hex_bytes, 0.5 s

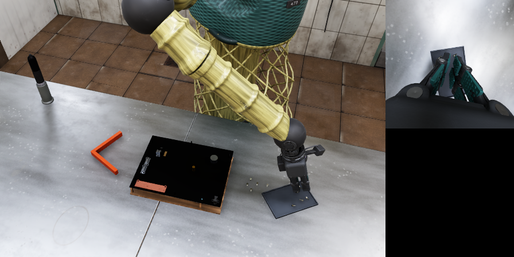R 328 939 652, 32 95 -3, -10 0 -100, 11. Base. Camera 1762, 0 73 69, 100 0 0

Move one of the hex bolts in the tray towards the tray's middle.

81B7A785E954A09522E73800800800
